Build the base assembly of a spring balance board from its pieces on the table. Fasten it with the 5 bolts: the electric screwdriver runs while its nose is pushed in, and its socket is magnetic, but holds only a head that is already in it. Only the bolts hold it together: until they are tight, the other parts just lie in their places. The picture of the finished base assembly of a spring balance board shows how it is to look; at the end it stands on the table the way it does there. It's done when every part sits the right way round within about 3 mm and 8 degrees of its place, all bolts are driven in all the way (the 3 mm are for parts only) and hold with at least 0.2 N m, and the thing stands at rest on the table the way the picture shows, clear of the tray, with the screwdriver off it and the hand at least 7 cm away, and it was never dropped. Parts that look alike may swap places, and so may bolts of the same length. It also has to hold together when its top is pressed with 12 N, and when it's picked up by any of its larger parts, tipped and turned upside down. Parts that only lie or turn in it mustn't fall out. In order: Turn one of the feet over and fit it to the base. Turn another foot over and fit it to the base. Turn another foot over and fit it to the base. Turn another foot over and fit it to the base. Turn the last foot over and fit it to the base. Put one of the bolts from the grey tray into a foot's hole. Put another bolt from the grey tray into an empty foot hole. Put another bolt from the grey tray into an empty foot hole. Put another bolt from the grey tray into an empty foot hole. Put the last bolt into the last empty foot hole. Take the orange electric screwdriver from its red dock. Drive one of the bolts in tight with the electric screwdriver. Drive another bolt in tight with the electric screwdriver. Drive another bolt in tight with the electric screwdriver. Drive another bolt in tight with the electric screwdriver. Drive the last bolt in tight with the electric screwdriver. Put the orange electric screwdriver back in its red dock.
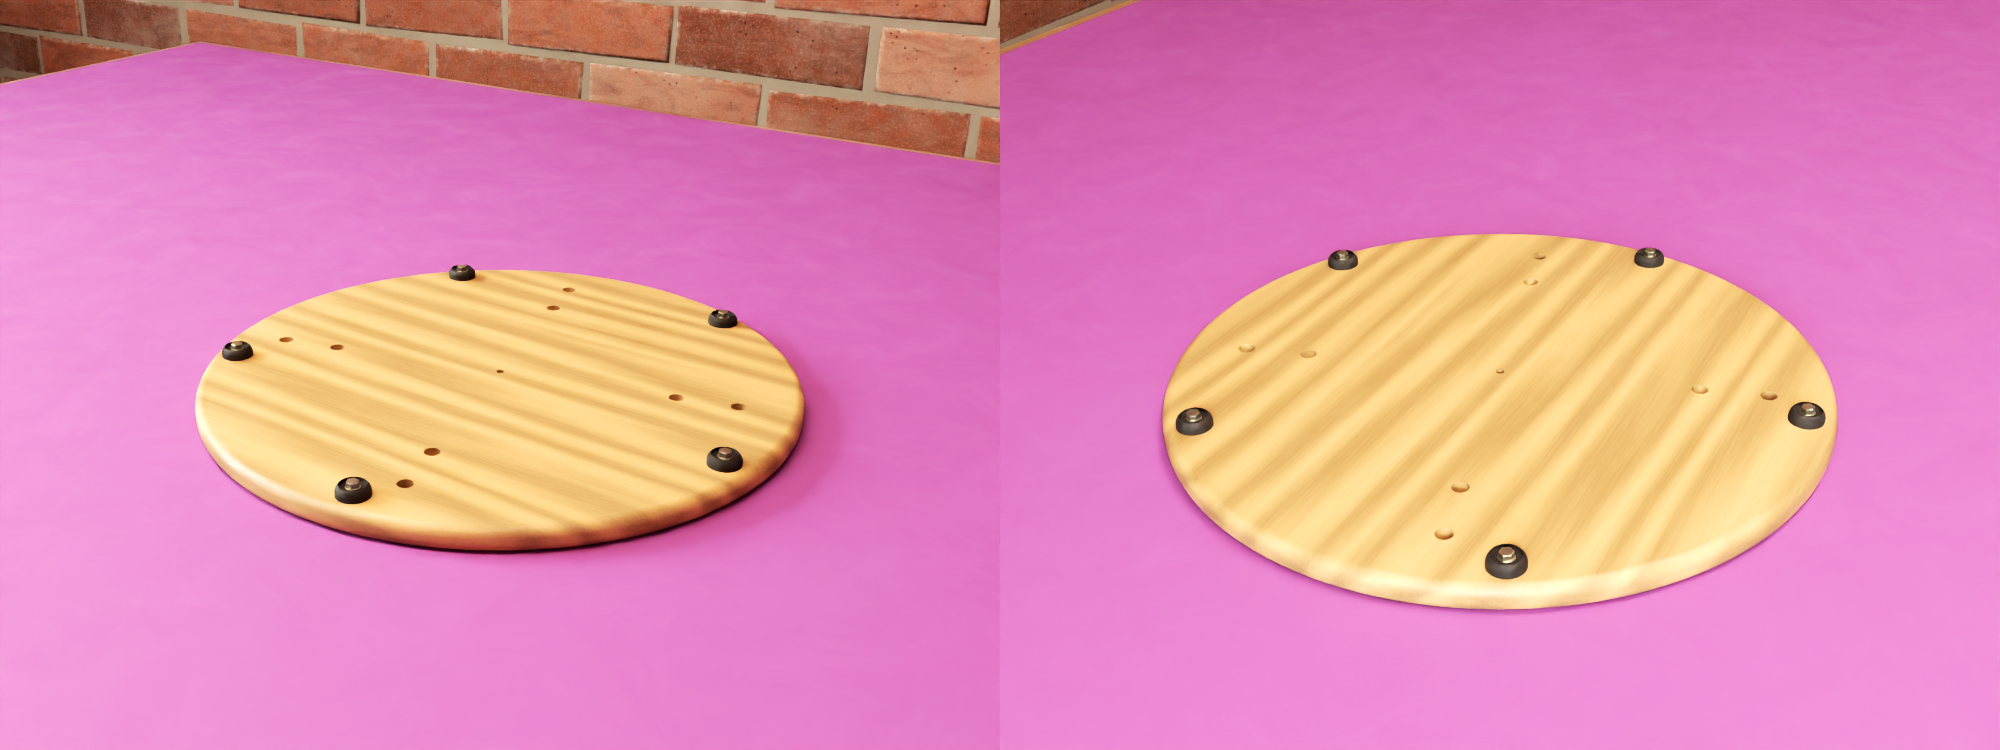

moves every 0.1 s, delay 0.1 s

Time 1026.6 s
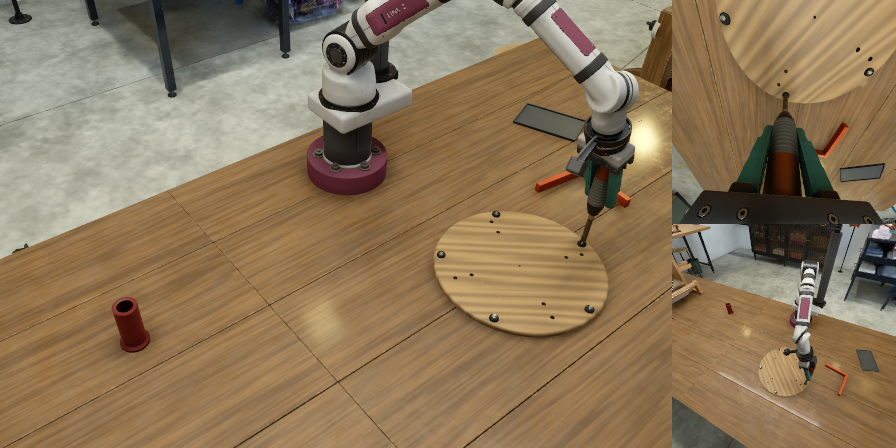C542 R616686473525595518441500581032

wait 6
R500501501
R500500501
R500500501
hold
hold
hold
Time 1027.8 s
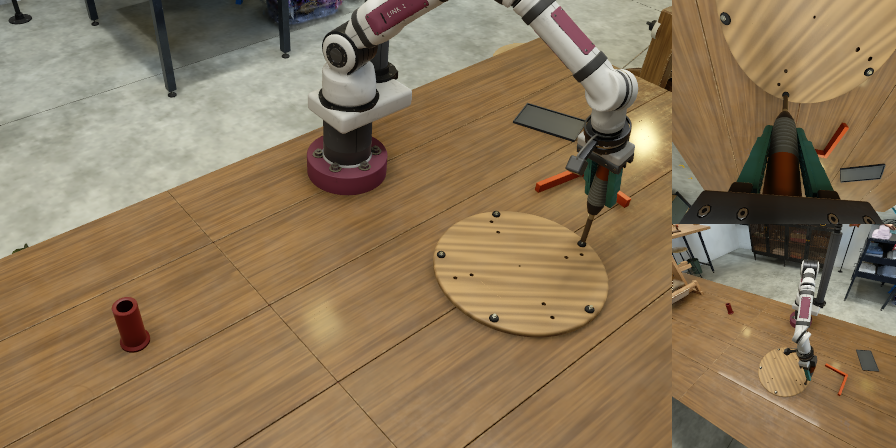C542 R616686473525595518441501581032

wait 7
R500501501
hold
hold
R500502500
R500503500
R500503500
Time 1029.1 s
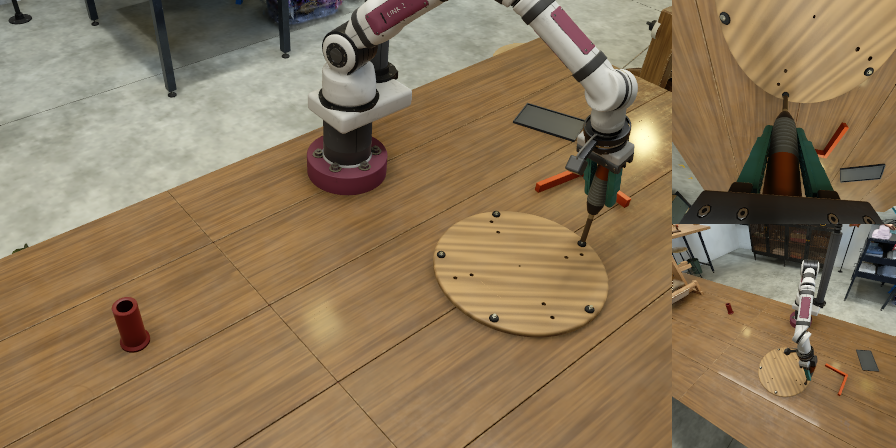C542 R616686473525595518441501581032

R500504500
hold
R500504500
R500503500
R500503500
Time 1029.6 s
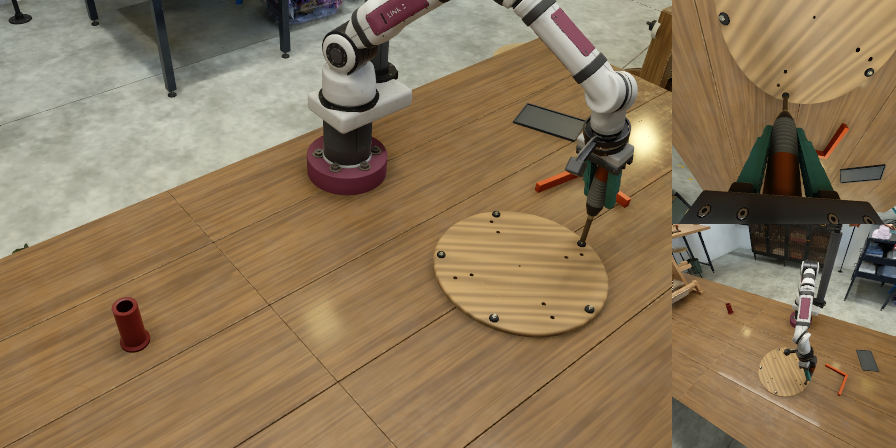C542 R616687473525595518441500581032

R500503500
hold
hold
hold
hold
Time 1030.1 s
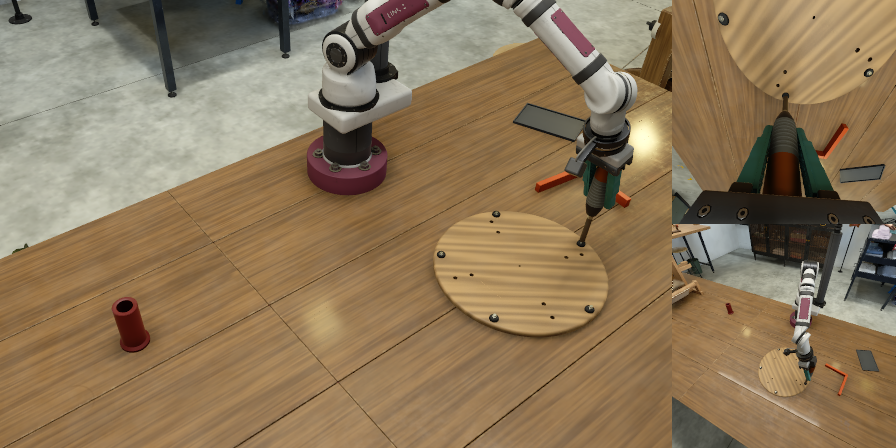C542 R616687473525595518441500581032

R500504500
hold
hold
R501504500
hold
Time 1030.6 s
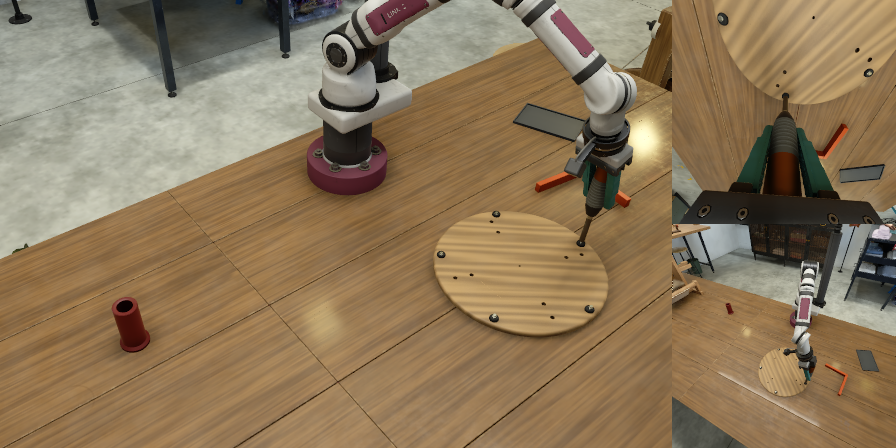C542 R616687473525595518441500581032

hold
R501504500
hold
R501505501
hold
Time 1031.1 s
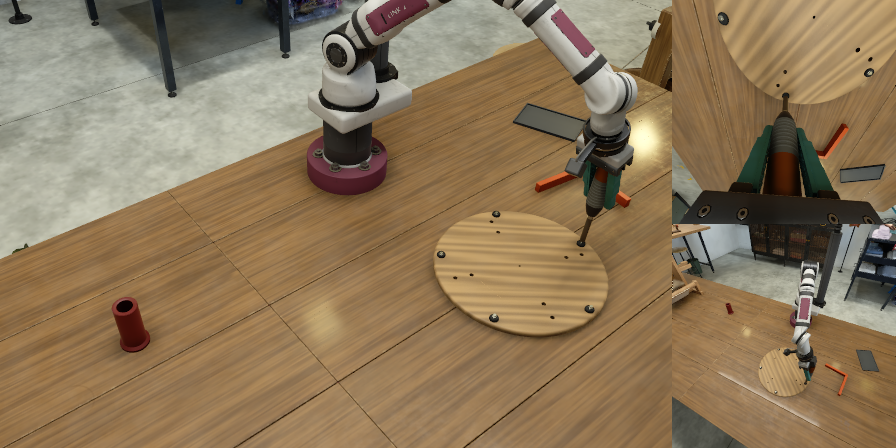C542 R616687473525595518441500581032

hold
hold
R501505500
hold
R500505500
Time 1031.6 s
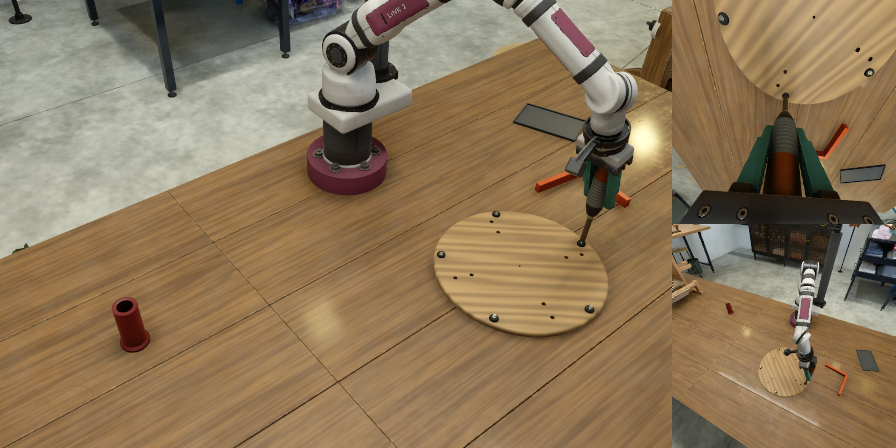C542 R616687473525595518441500581032

hold
hold
R500504500
hold
hold
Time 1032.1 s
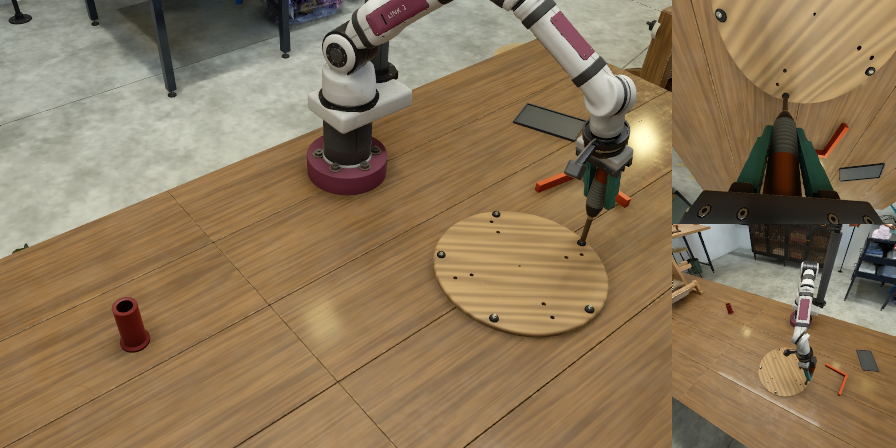C542 R616688473526595519441500580032

R500504500
hold
hold
R499505499
hold
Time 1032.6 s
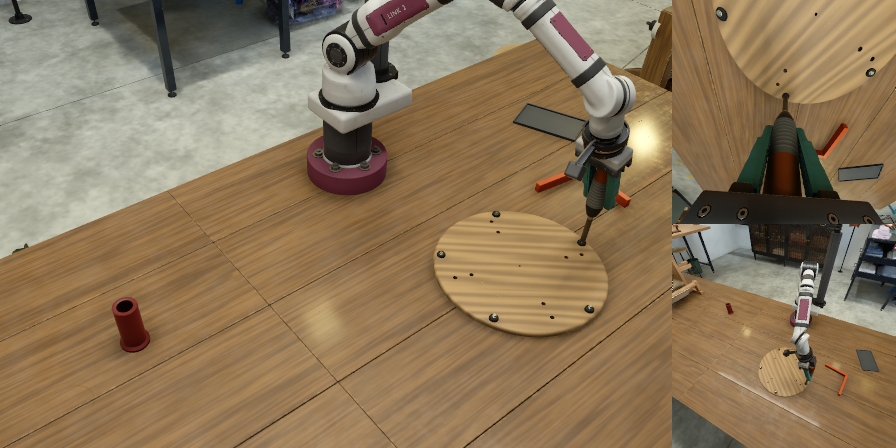C542 R616688473526594520440500580032

hold
hold
hold
R500500500500500501500
hold
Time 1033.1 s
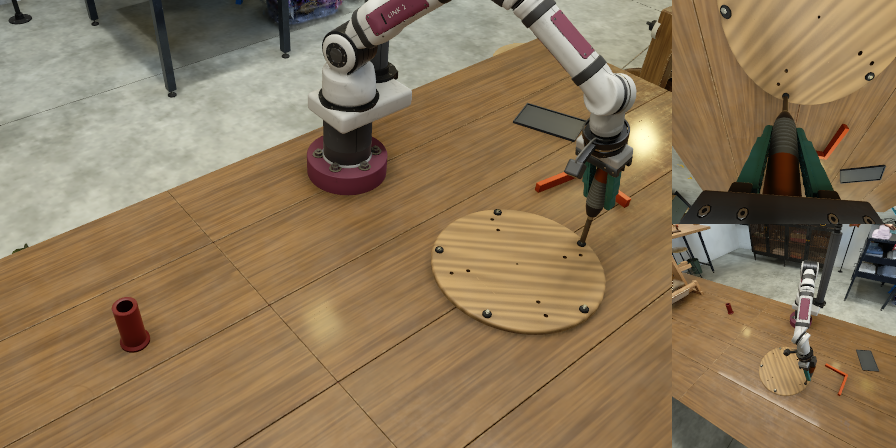C542 R616688473525595518441500580032

hold
hold
hold
hold
hold
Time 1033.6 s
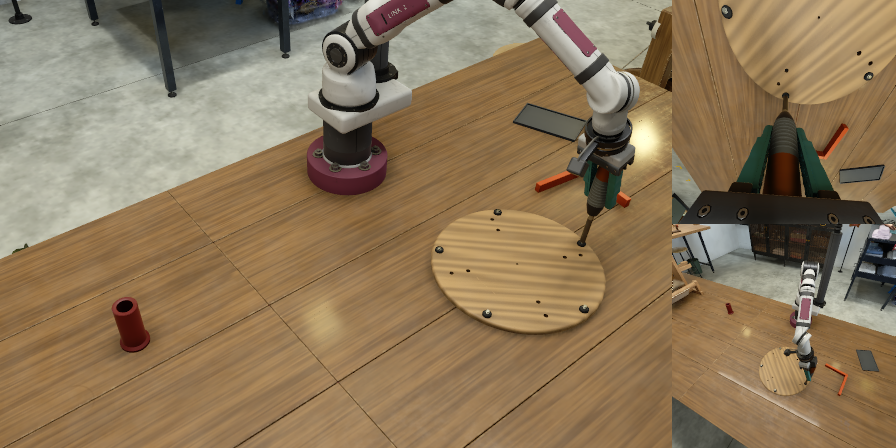C542 R616687473524595518440500580032

hold
hold
hold
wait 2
R499503500
hold
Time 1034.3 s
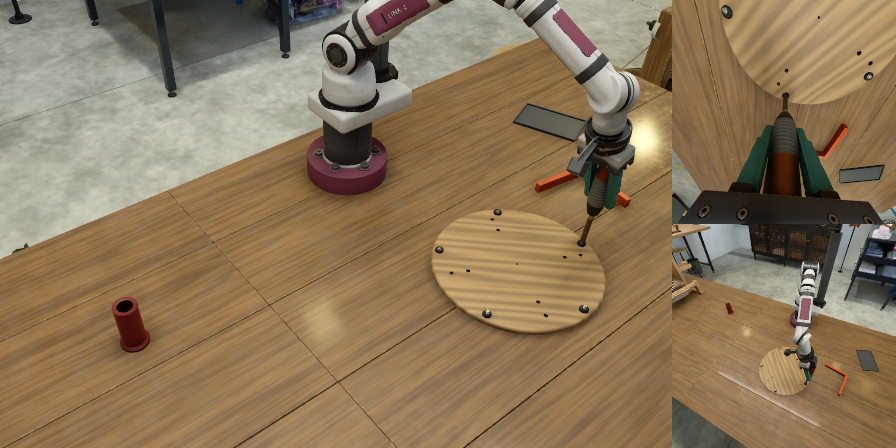C542 R616687473524595518440500580032

R499503500
hold
hold
R500503500
hold
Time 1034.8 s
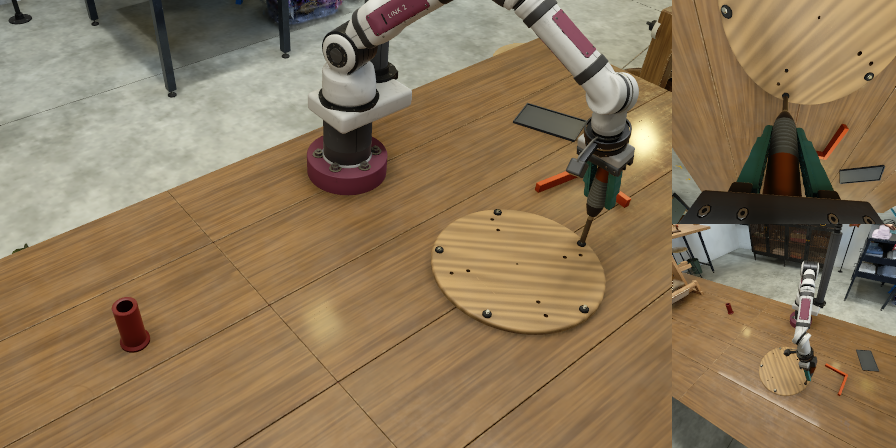C542 R616687473524595518440500580032

hold
R499503500
hold
R500503501
hold
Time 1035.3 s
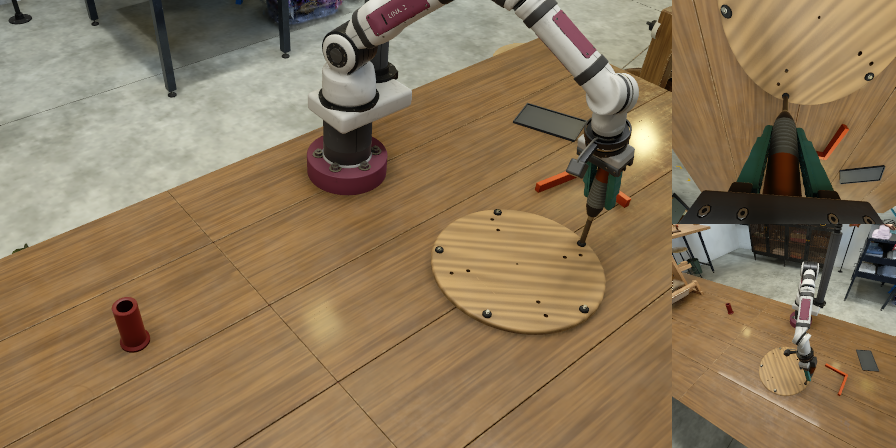C542 R616688473524595518440500580032

R500503500
hold
R499503500
hold
R500503500
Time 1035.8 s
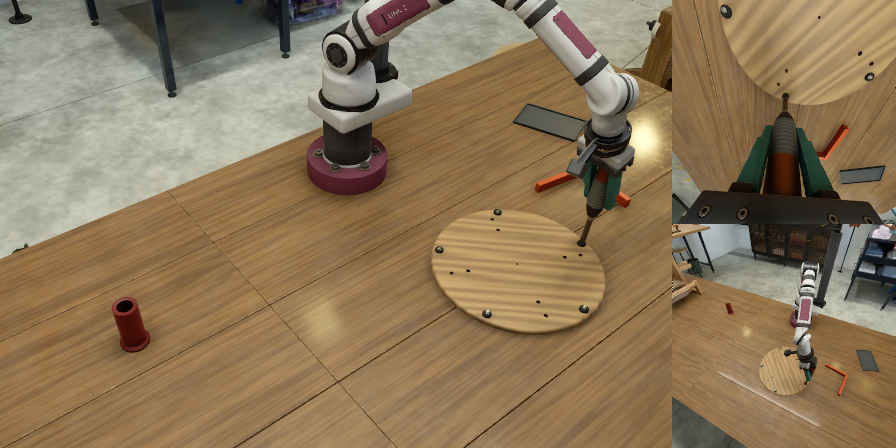C542 R616688473524595518440500580032

hold
R499503500
hold
hold
R500503500
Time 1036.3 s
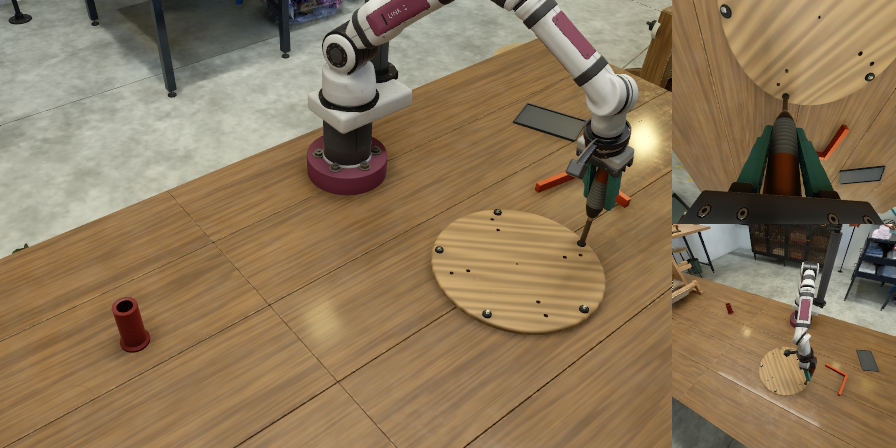C542 R616688473524595518440500580032

hold
hold
R499503500
hold
hold
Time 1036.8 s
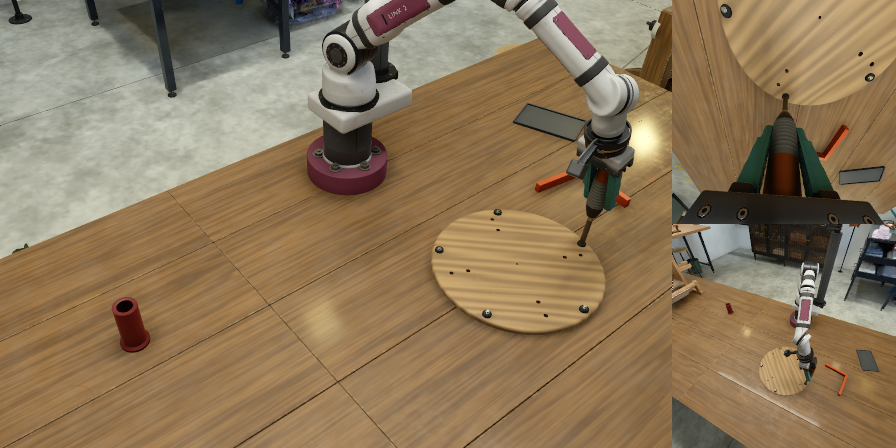C542 R616688473524595518439500579032

hold
hold
R499503501
R499504501
hold
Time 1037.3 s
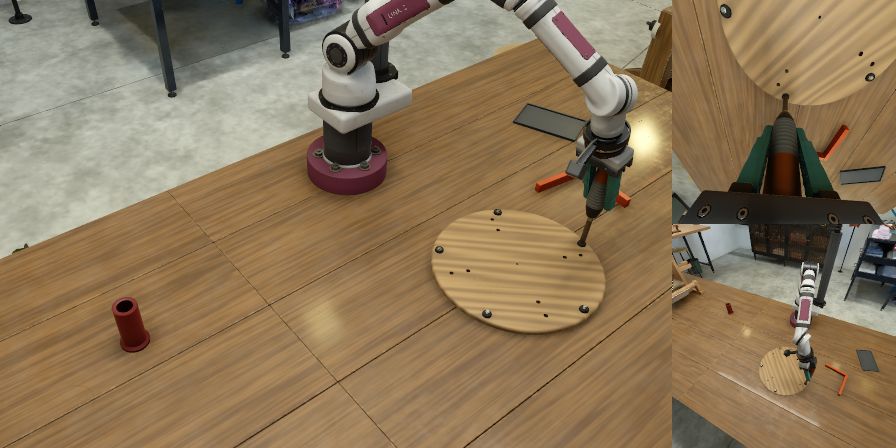C542 R616688473524595518440500580032

hold
R500503500
hold
hold
hold
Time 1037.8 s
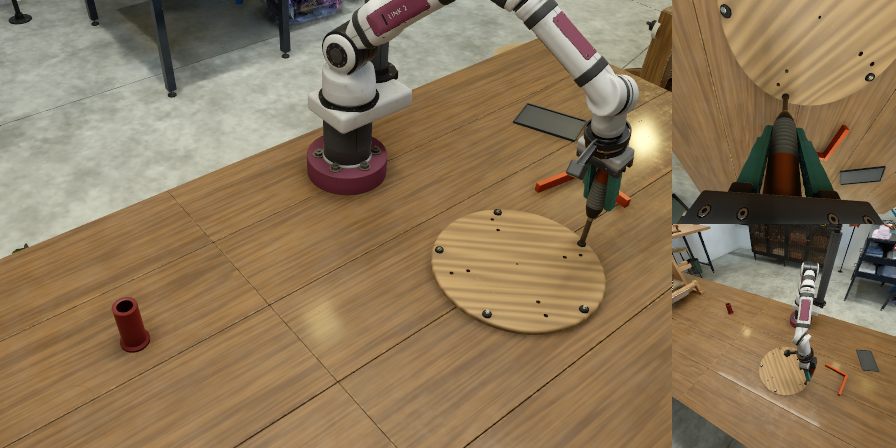C542 R616688473524595518440500580032

hold
hold
hold
hold
hold
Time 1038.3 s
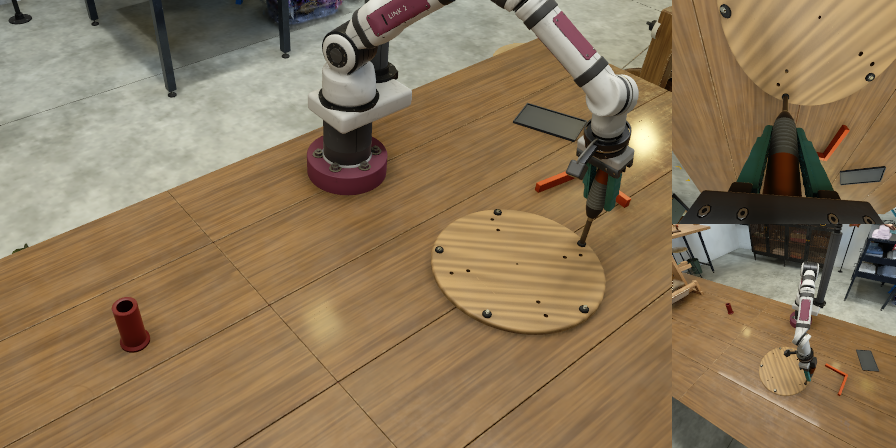C542 R616688473524595518440500580032

hold
hold
hold
hold
hold
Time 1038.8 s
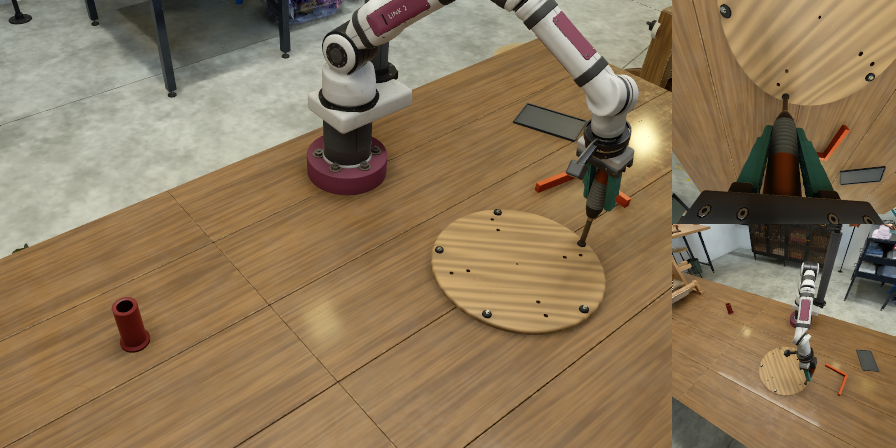C542 R616688473524595518440500580032

hold
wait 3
R499502500
R499500500
R499499501
R500498501
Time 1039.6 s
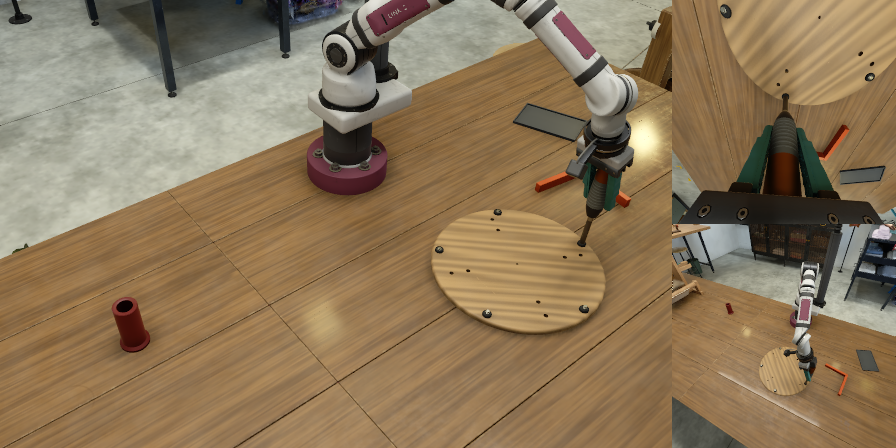C542 R616688473524595518440500580032

R499498500
R499499499501500500500
R498498498502500499500
R498498497504500499500
R498498495505500499500
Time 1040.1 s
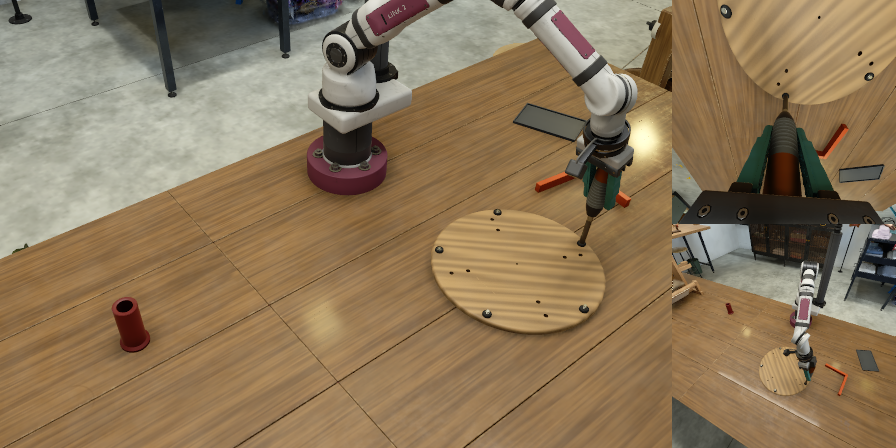C542 R616687472526595520440499580032

R498499494505500498500
R497499493506500498500
R497500493506500498500
R497500492507500497500
R497501491507500497500
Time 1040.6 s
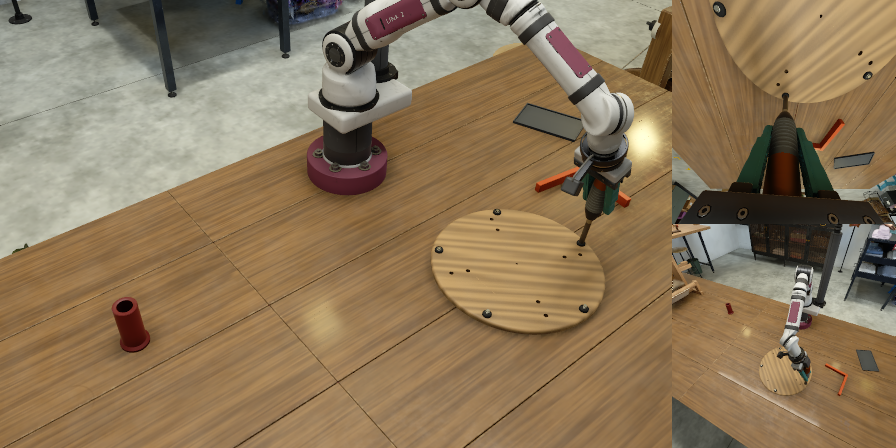C542 R615687470529591531440492579032

R497501492507500497500
R497502492507500497500
R497502493506501497500
R498501494506500497500
R499500496504500498500
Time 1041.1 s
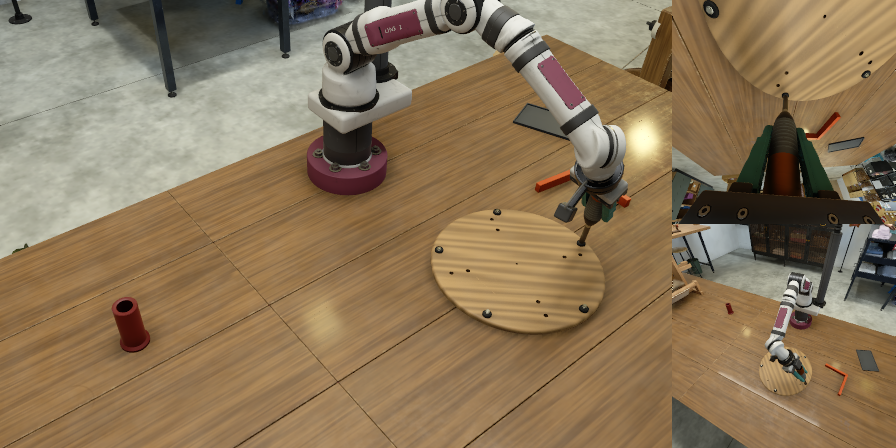C542 R613688466535582544439484578032

R500497498
R500495499
R499492499
R499492500
hold
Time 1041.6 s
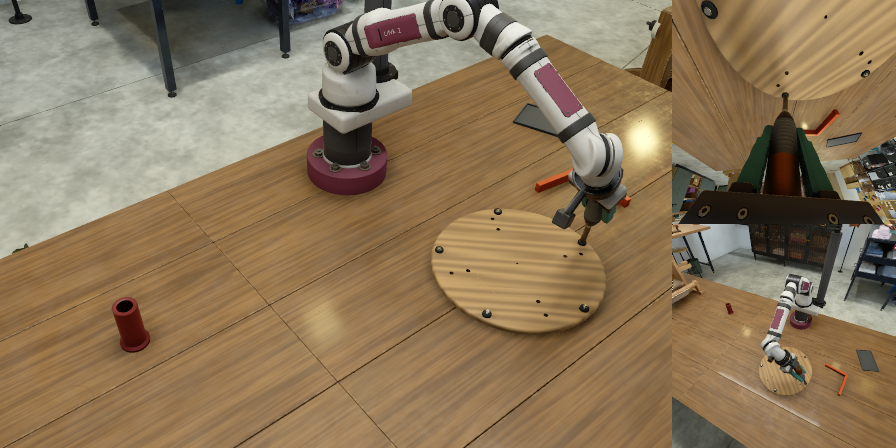C542 R613687465537580547439483577032

hold
hold
hold
hold
hold
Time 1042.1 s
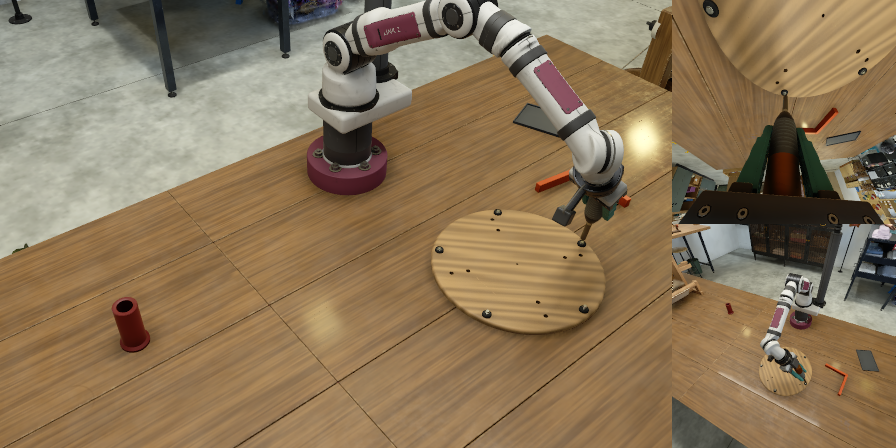C542 R613686465537580547439483577032

hold
hold
hold
R500499500501500500500
hold
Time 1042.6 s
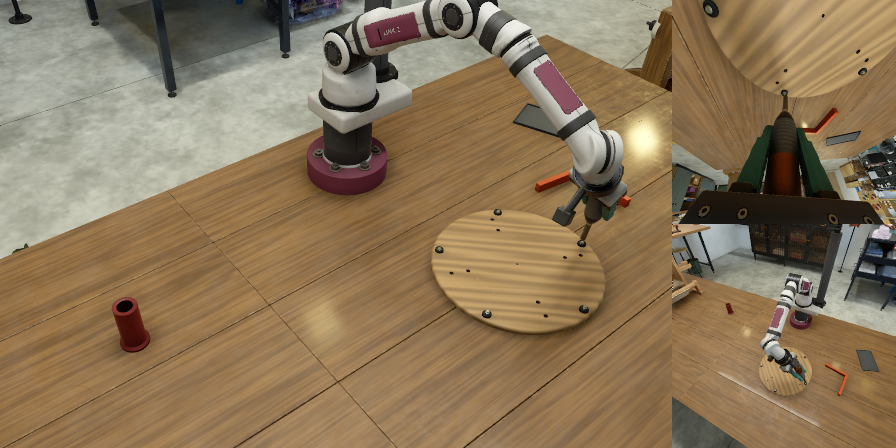C542 R613686465537580547439483577032

hold
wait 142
R500498498
R499497497499500500500
R497495491497502501500
R496493484495503502500
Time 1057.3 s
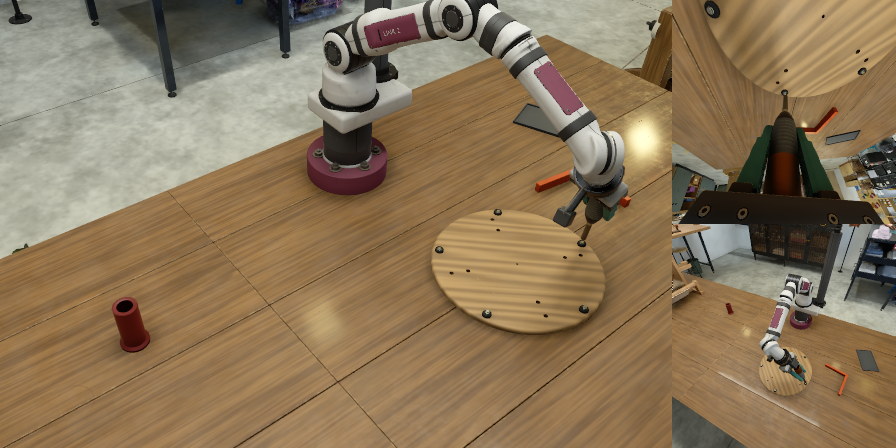C542 R613685464537580547439483577032

R495492475493504503500
R493492469491505504500
R493492464489506505500
R494492461489506505500
R494493460490506506500
